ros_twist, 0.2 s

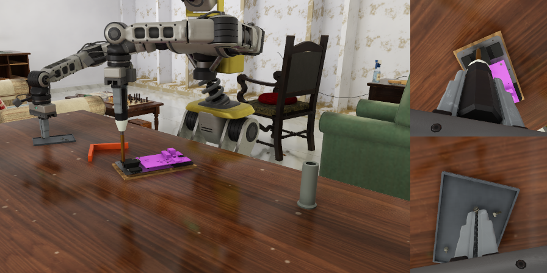R 531 -362 786, 0 1 -100, 4 -100 -1, 2. L 524 107 959, 0 0 -100, -84 -54 0, 34. Base. Camera 1193 1008 1194, -73 -63 -28, -66 75 2

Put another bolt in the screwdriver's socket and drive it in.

right_twist: {linear: {x: -0.016, y: 0.086, z: 0.079}, angular: {x: 0.19, y: 0.01, z: 0.36}}
right_gripper: {position: 0.000}
left_twist: {linear: {x: -0.003, y: 0.004, z: -0.013}, angular: {x: 0.00, y: 0.00, z: 0.00}}
left_gripper: {position: 0.001}
cmd_vel: {linear: {x: 0.000, y: 0.000}, angular: {z: 0.00}}
